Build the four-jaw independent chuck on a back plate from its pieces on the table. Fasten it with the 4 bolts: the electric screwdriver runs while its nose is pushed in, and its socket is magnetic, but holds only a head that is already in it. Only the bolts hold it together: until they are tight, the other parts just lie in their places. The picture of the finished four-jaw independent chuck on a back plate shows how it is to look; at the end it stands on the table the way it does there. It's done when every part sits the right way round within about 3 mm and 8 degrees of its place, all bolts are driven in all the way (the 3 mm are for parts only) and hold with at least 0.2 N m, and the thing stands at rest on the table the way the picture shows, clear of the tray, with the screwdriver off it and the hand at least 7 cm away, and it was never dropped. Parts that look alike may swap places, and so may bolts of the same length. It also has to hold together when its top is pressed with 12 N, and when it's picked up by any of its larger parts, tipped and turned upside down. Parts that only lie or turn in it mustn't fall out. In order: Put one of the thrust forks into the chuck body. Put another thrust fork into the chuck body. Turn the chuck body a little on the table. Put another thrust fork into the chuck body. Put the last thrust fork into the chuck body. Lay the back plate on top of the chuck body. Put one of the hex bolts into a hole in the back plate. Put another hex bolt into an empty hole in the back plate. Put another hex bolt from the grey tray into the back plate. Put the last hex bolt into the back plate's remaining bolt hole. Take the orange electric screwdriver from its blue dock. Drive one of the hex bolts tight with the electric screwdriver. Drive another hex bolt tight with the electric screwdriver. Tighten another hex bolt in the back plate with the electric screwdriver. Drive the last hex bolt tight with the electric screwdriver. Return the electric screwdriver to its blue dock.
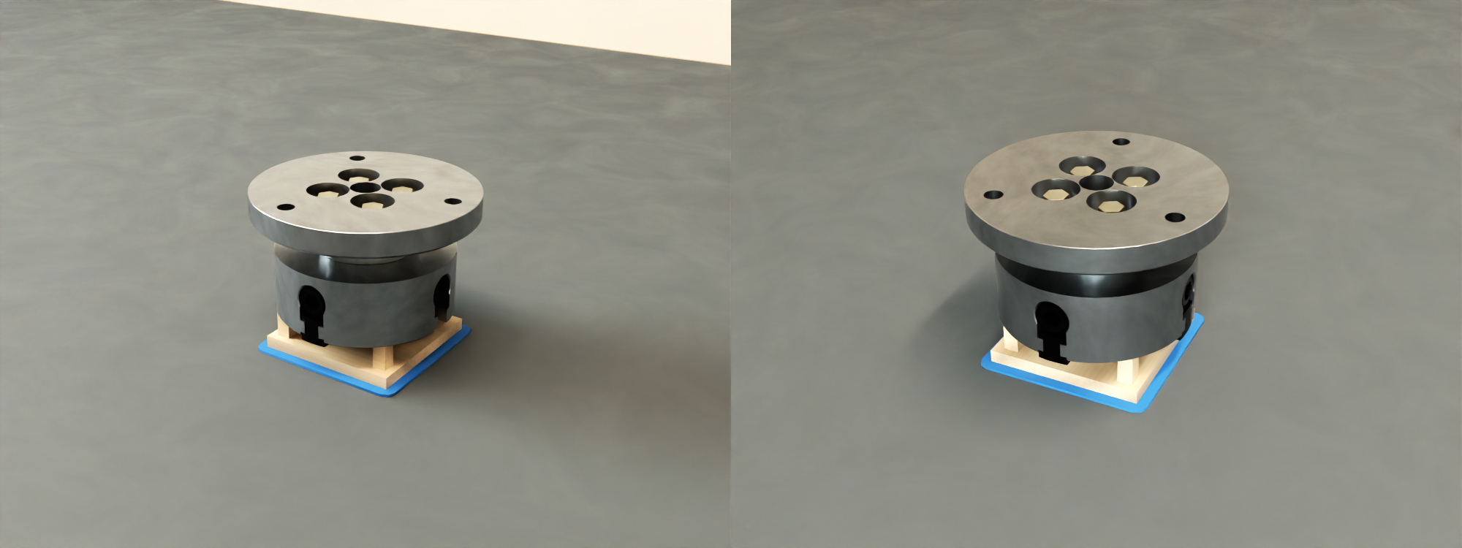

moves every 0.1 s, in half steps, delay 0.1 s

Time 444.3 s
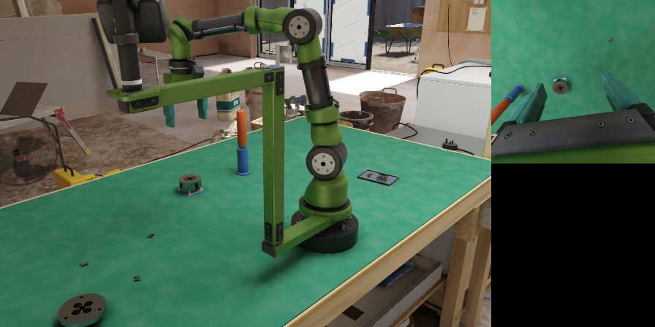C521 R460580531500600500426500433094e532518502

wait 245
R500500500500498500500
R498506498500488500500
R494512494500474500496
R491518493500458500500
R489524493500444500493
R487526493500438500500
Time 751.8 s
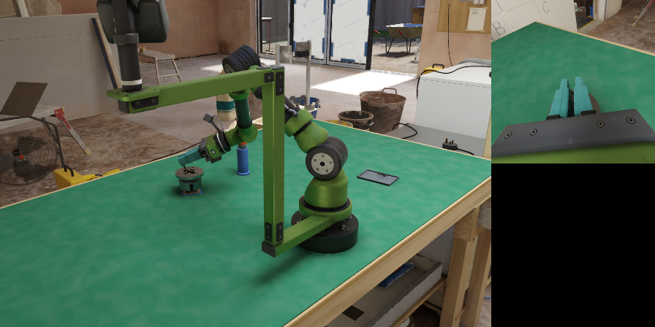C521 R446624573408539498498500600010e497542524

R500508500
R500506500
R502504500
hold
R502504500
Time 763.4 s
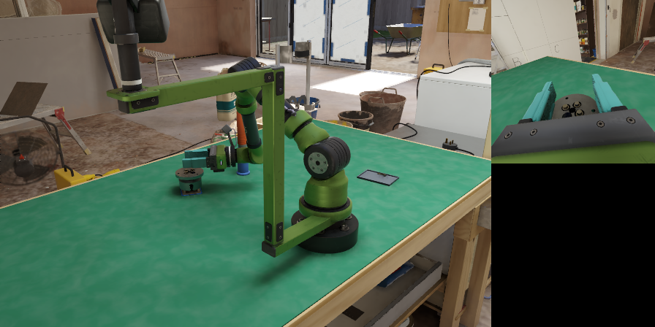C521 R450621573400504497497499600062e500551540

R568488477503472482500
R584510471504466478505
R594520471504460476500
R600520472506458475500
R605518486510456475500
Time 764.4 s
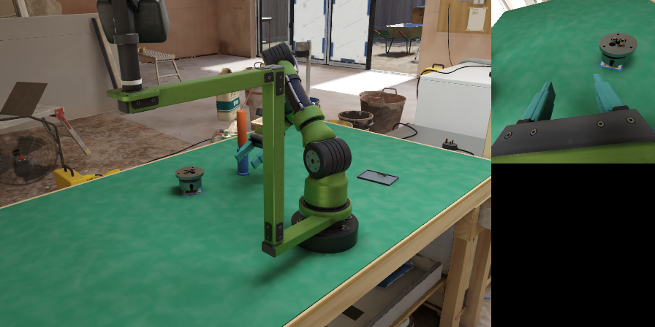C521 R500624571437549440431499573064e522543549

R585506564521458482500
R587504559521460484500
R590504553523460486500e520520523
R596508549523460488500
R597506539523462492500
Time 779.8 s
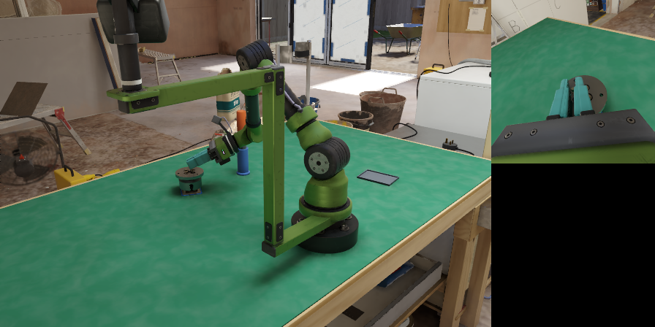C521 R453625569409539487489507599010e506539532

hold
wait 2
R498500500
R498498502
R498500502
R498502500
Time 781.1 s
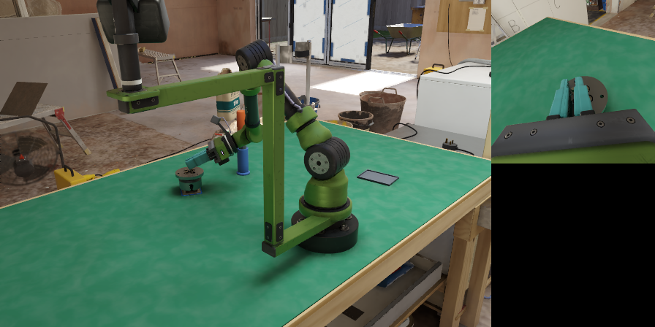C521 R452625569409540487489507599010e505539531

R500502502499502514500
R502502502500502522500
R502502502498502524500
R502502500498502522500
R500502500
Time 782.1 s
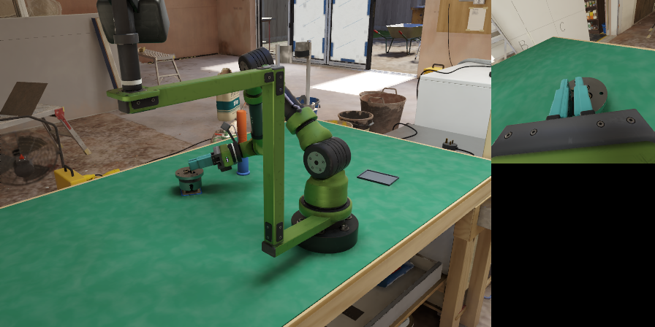C521 R454626570403522488489508599010e507545540

hold
R498500500500500506500
R500500500499500512500
R502500502499502516500
R504502502499502518500
R506502502499502518500
R506500502499500514515
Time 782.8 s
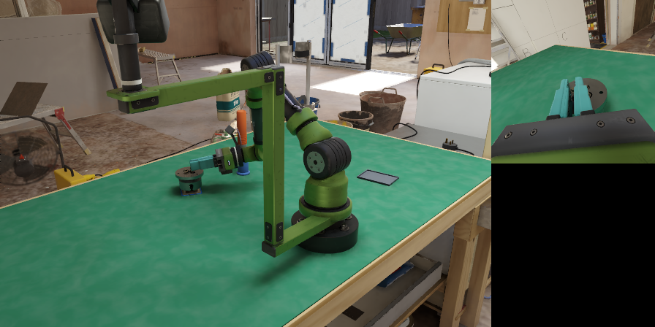C521 R455626570401511488489507599010e508548545

R504500502499500508508
R502500500
hold
hold
hold
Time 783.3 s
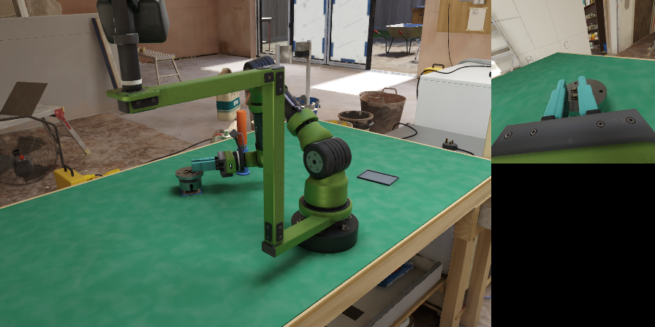C521 R455626570401504489489507599018e510551549

hold
R500496500
R500490500500500500540
R500488500500500500540
R500488500500500500540
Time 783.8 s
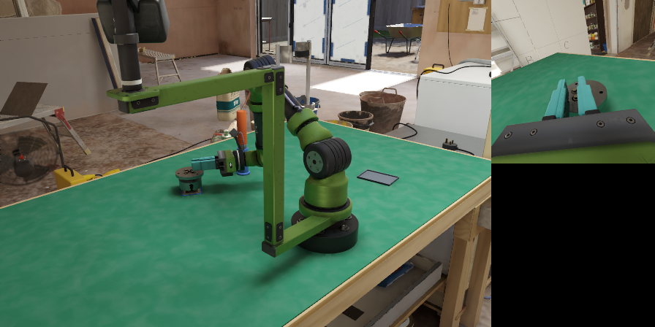C521 R455625570401504489489507599018e510550548

R498490500500500500535
hold
hold
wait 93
R500498500
R502486502e497492490
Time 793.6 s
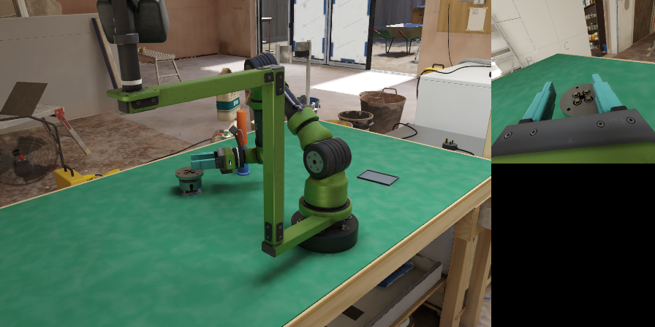C521 R455623570401504489489507599062e510549547

R502470502500500498500
R506448504501496486500
R511430507504492472504
R513424511509488455500
R517426517510486445500
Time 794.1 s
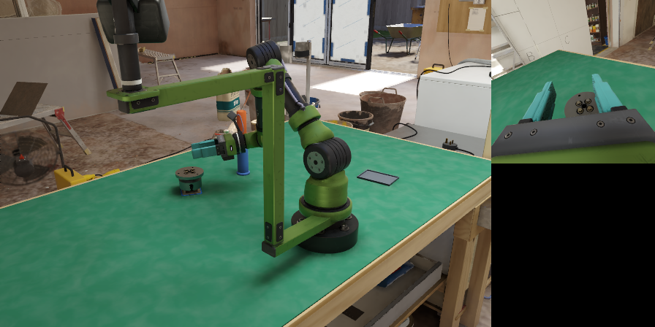C521 R457612571402515486487508599062e512538537

R524426522511486441500
R530426524513486439500
R532426528515484441500
R533428532515484441500
R541428535517484440500
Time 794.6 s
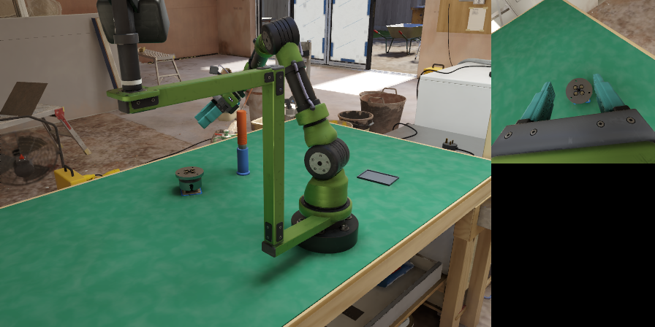C521 R464591577428566479476505597066e521525518

R551428536520482442500
R556432546522478444504
R557442558524474446500
R563466567524470452500
R568494571523468462500
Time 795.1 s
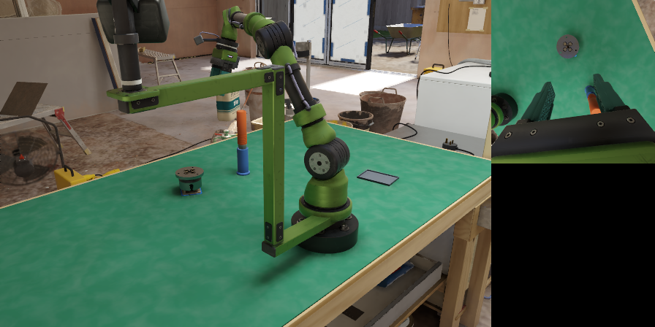C521 R477572589478597487460503592066e516529524

R563532563516470475500
R554560552511474487500
R539564537506480496500
R524554524504488498500
R513538515502492500500e492504501
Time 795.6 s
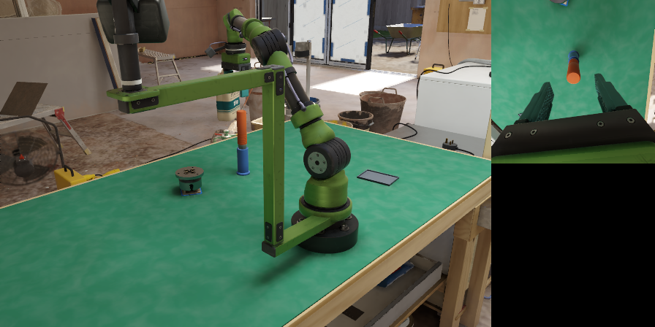C521 R493580605500600499439501579070e515533531

R505524508
hold
R500504500
R500500500
hold
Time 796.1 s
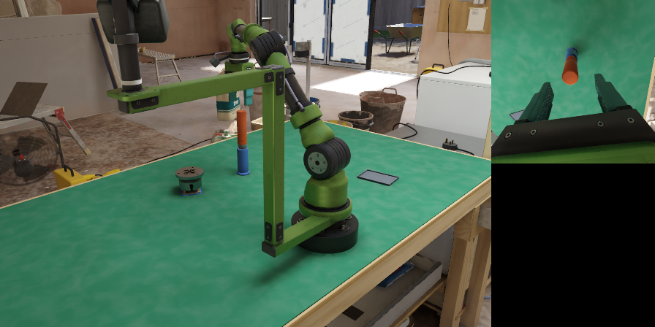C521 R495586607500600500436500577070e514534532

hold
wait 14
R500502500
R502510498
R502522494500500500494
R502536494
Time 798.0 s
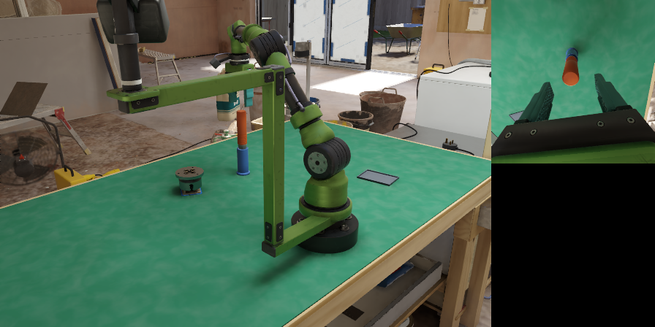C521 R495588606500600500436500577070e514533531

R502548494500500500482
R502556498
R500560500500498500479
R500562498
R500558498
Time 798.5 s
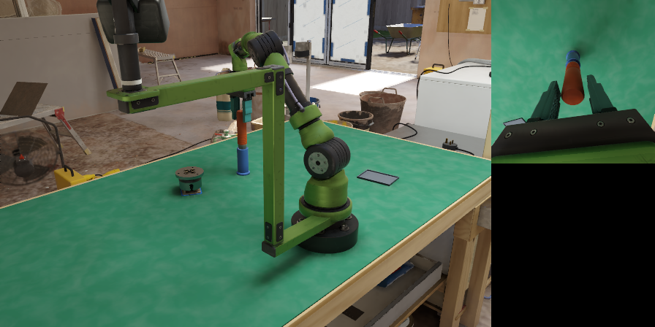C521 R495602606500600500435500576046e512534530

R500546498
R502534500
R502524502
R502518502
hold
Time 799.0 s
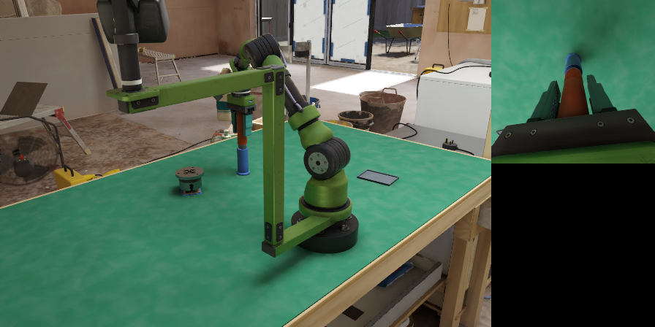C521 R496613605500600500435500576046e511536532

R500502500
R500500500
R500500500500500500460
R500500500500500500460
R500500500500500500460
hold
R500500500500500500464
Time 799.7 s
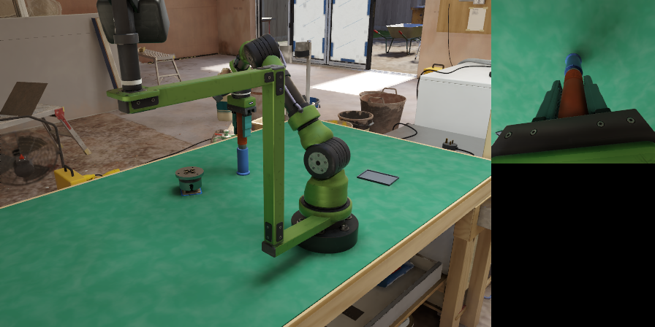C521 R495614606500600500435500576033e510536532

hold
hold
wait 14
R502492498
R502480500
R502458500
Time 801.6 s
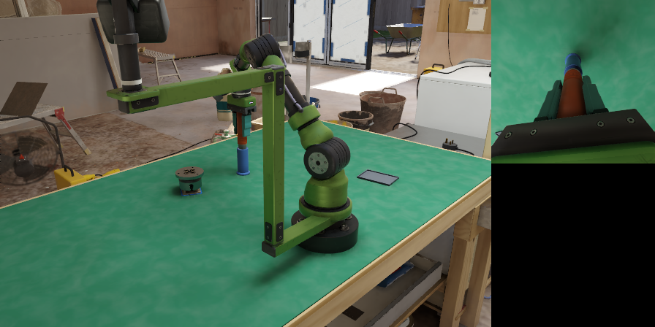C521 R496613605500600500435500576033e510536532

R500434502
R498422500
R496420498
R485424493
R471428486500496500500
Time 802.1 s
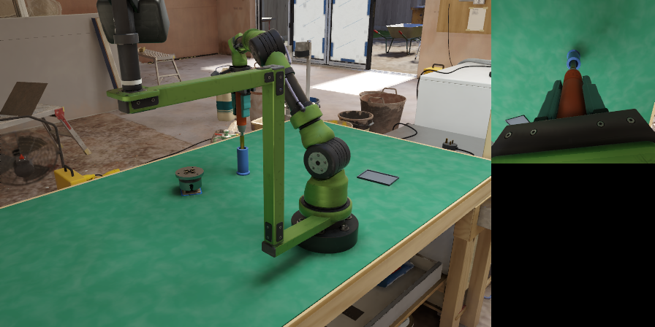C521 R495594605500600500435500576033e513533530

R450450474500492500500
R427482460500488500500
R418498450500486500500
R420500448500486500500
R423498444500486500500
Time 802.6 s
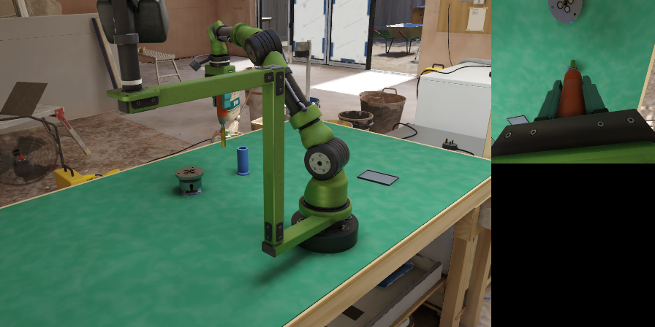C521 R478586595500600500428500570033e511532525

R425500440500484500500
R433502441500486502500
R446506446500488502500
R459514459500490500500
R472528474
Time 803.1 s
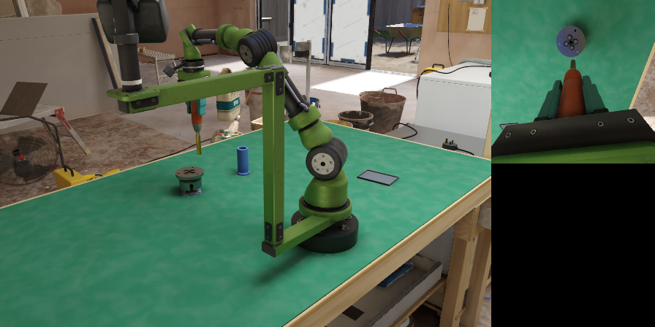C521 R460588580500600500420500560033e507531518

R485532487498498500500
R496526496
R500514500
hold
hold
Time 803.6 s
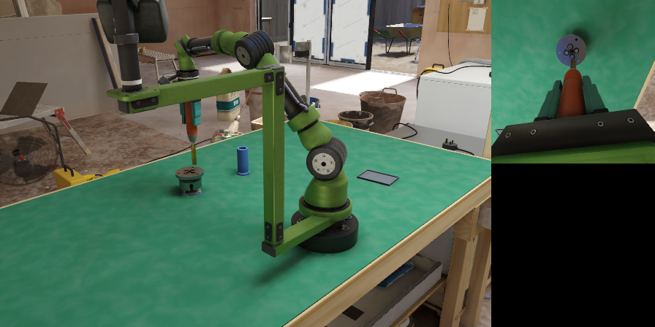C521 R457594577500600499419500558033e505532516

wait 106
R500500498
R493502492
R489504487
R491508487502500500500
R495508490
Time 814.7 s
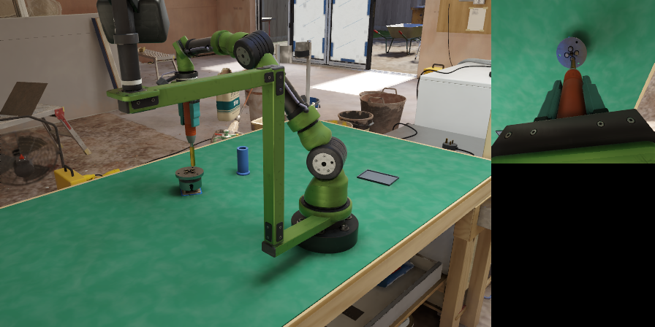C521 R456595576500600499419500558033e505532516

R498506496
R500506500
hold
hold
hold
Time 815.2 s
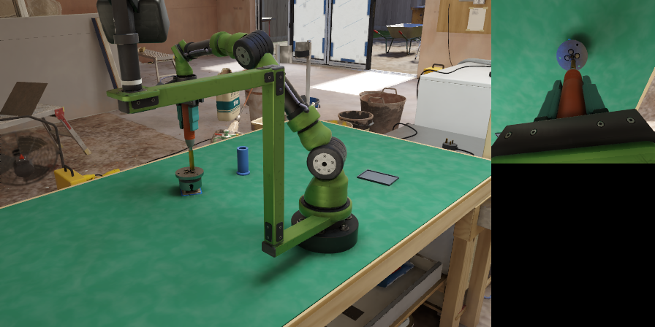C521 R455597574500600500419500558033e505532515

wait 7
R500500500
R500504500
R500508500
R500512500e492504497
R500512500
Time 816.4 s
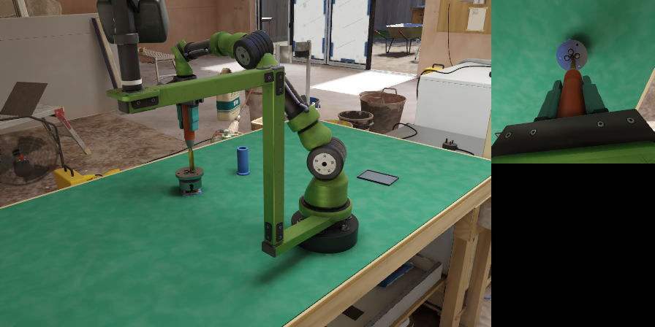C521 R455598574500600500419500558033e505532515

hold
R500506498
R500506498
hold
R500506500
